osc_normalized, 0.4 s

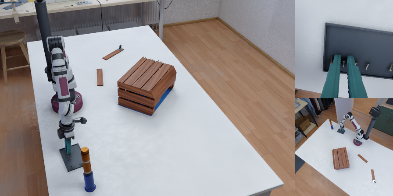R -54 -370 20, -10 -2 -99, 17 -98 0, 11. Camera -82 -1475 1144, 28 74 -61, 94 -35 2

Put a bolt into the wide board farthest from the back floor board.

[0.000, 0.001, -0.021, 0.000, 0.000, 0.000, 0.73]
